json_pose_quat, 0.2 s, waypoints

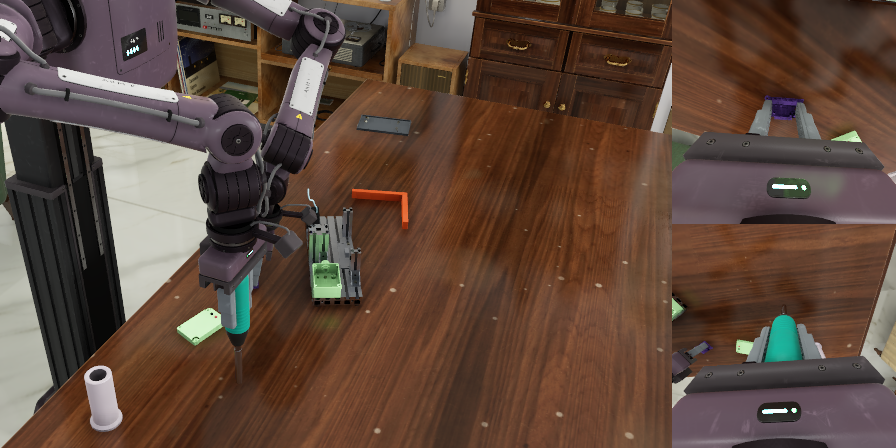R 457 -302 210, 0 0 -100, -2 -100 0, 36. L 326 9 22, -15 -8 -99, 43 -90 1, 33. Base. Camera 842 -1000 873, -27 79 -54, 94 35 4
{"right": {"position": [0.457, -0.302, 0.210], "rotation": [0.001, 1.000, -0.008, 0.002], "gripper": 0.036}, "left": {"position": [0.326, 0.009, 0.022], "rotation": [0.021, 0.972, 0.220, -0.080], "gripper": 0.033}, "base": [0.000, 0.000, 0.000]}

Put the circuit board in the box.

{"right": {"position": [0.457, -0.302, 0.211], "gripper": 0.026}, "left": {"position": [0.331, 0.010, 0.045], "rotation": [0.022, 0.972, 0.220, -0.080], "gripper": 0.000}}
